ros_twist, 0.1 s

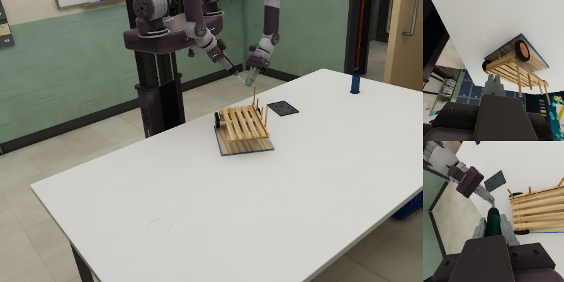R 291 -21 287, 16 63 -76, 66 -64 -39, 31. L 317 93 167, -16 -63 -76, 97 -25 0, 2. Base. Camera 1249 -1344 794, -56 69 -47, 80 60 -8

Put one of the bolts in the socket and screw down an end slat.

right_twist: {linear: {x: -0.001, y: 0.000, z: 0.004}, angular: {x: -0.05, y: -0.22, z: 0.28}}
right_gripper: {position: 0.021}
left_twist: {linear: {x: 0.001, y: -0.007, z: -0.001}, angular: {x: 0.00, y: 0.00, z: 0.00}}
left_gripper: {position: 0.004}
cmd_vel: {linear: {x: 0.000, y: 0.000}, angular: {z: 0.00}}
